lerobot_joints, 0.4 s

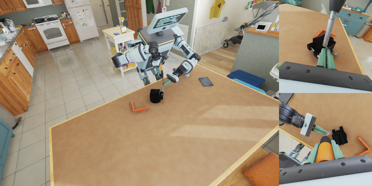R joints 132 55 -79 104 111 -97 14, 484 -250 1051, 1 26 -97, 63 -75 -20, 36. L joints 89 9 -73 88 89 -36 148, 478 -202 888, -1 -93 -38, -100 1 0, 3. Torso joints 367. Base. Camera 1274 -815 1617, -71 32 -63, 48 87 -11
{"right_j1.pos": 131.8, "right_j2.pos": 55.5, "right_j3.pos": -78.5, "right_j4.pos": 103.8, "right_j5.pos": 111.4, "right_j6.pos": -96.9, "right_j7.pos": 13.8, "right_grip.pos": 33, "left_j1.pos": 89.3, "left_j2.pos": 8.8, "left_j3.pos": -73.4, "left_j4.pos": 88.1, "left_j5.pos": 88.6, "left_j6.pos": -35.7, "left_j7.pos": 148.4, "left_grip.pos": 3, "t1.pos": 366.7, "forward.pos": 0.0, "left.pos": 0.0, "turn_left.pos": 0.0}

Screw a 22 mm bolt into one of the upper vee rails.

{"right_j1.pos": 130.7, "right_j2.pos": 57.3, "right_j3.pos": -78.4, "right_j4.pos": 106.1, "right_j5.pos": 111.1, "right_j6.pos": -95.8, "right_j7.pos": 14.4, "right_grip.pos": 0, "left_j1.pos": 89.3, "left_j2.pos": 8.8, "left_j3.pos": -73.4, "left_j4.pos": 88.2, "left_j5.pos": 88.5, "left_j6.pos": -35.7, "left_j7.pos": 148.6, "left_grip.pos": 0, "t1.pos": 366.8, "forward.pos": 0.0, "left.pos": 0.1, "turn_left.pos": 0.0}
